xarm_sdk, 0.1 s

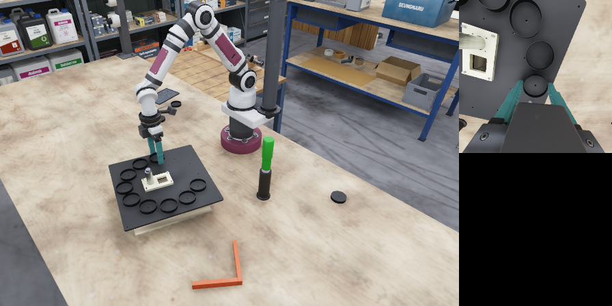R 374 -39 97, 0 0 -100, -11 -99 0, 51. Camera 798 796 810, -54 -58 -61, -74 67 1
arm.set_servo_cartesian([373.6, -39.4, 97.4, -179.8, 0.0, -6.4])
arm.set_gripper_position(546)

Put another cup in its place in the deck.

arm.set_servo_cartesian([373.6, -39.4, 96.4, -179.8, 0.0, -6.4])
arm.set_gripper_position(705)
